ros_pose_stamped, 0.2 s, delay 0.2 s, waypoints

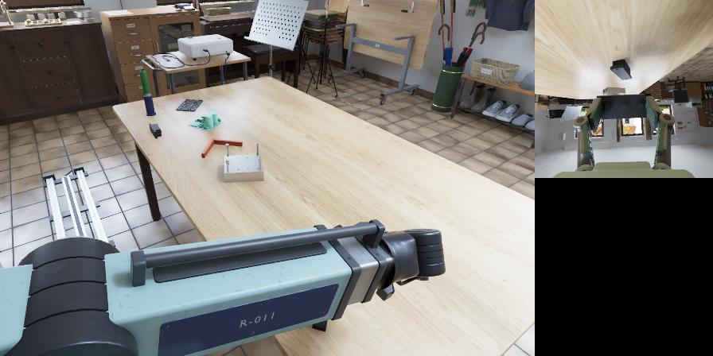R 532 108 884, -1 82 -57, -100 -2 0, 65. Base. Camera 95 -276 1428, 47 69 -55, 83 -55 1
pose: {position: {x: 0.5317, y: 0.1076, z: 0.8843}, orientation: {x: -0.632, y: 0.622, z: 0.329, w: 0.323}}
gripper: {position: 0.0655}
base: {forward: 0.0000, left: 0.0000, turn_left: 0.000}

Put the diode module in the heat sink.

pose: {position: {x: 0.5456, y: 0.2346, z: 0.9234}, orientation: {x: -0.756, y: 0.579, z: 0.242, w: 0.186}}
gripper: {position: 0.0556}
base: {forward: 0.0000, left: 0.0002, turn_left: 0.000}
